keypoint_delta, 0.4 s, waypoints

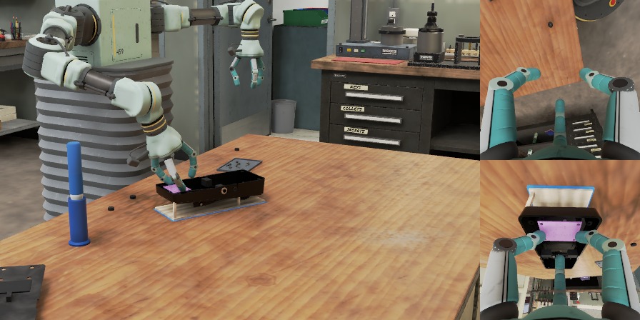R -146 491 1656, 36 90 23, -11 -21 97, 50, tips 0 -34 146, 30 19 146, -26 15 145. L 35 356 2386, 0 100 0, -97 0 26, 70, tips 0 43 147, 37 -22 146, -37 -21 147. Base. Camera 576, 0 26 97, 100 0 0

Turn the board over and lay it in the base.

R500503501498496514501502486t500504499i496495499m500500500 L500500500496500502504500499t500500500i500500500m500500500
